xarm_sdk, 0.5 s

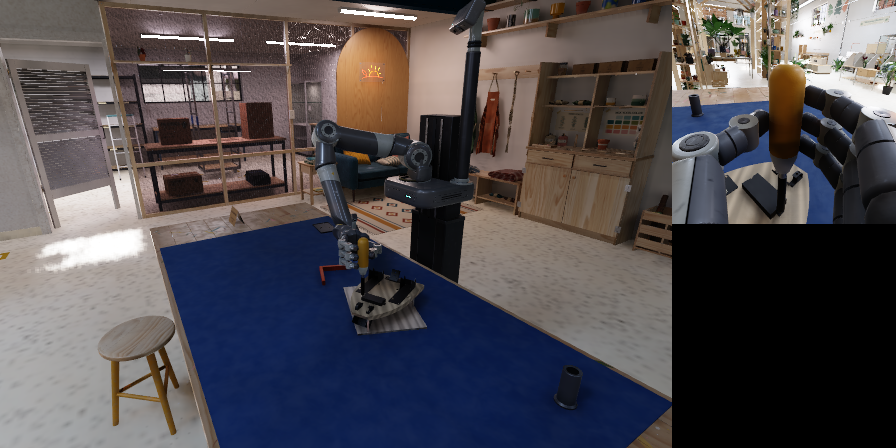R 532 307 211, 35 94 7, 94 -35 0, 28, tips 0 -25 174, 30 26 178, 0 26 178, -30 26 177. Base. Camera 1134 1188 690, -47 -82 -33, -86 50 -2
arm.set_servo_cartesian([531.9, 307.5, 211.4, -3.2, -85.7, -107.1])
arm.set_gripper_position(156)
arm.move_thumb(0.0, -25.3, 174.2)
arm.move_index(30.3, 25.8, 178.0)
arm.move_middle(0.0, 25.9, 177.8)
arm.move_ring(-30.3, 25.7, 177.5)
base.move(0.0, 0.0, 0.0)

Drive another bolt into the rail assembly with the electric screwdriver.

arm.set_servo_cartesian([532.1, 307.6, 207.2, -3.9, -85.8, -106.4])
arm.set_gripper_position(75)
arm.move_thumb(0.0, -1.7, 164.4)
arm.move_index(30.3, 12.6, 174.0)
arm.move_middle(0.0, 13.3, 174.1)
arm.move_ring(-30.3, 13.6, 173.5)
